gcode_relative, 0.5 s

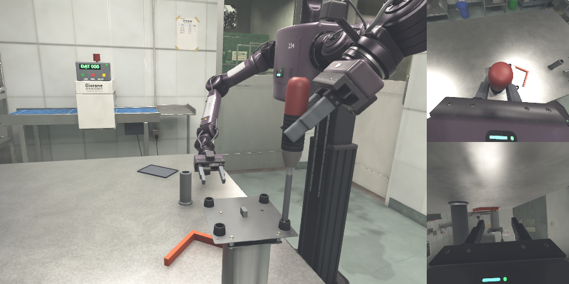R 423 80 61, 7 94 -33, -100 7 -1, 60. L 456 611 358, 64 -25 -73, -36 -93 0, 33. Base. Camera 687 989 447, -27 -93 -25, -96 27 3

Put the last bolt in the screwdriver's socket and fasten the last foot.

T2 G91 G1 X-0.2 Y0.4 Z-4.0 A0.0 B0.0 C0.0 S0.4
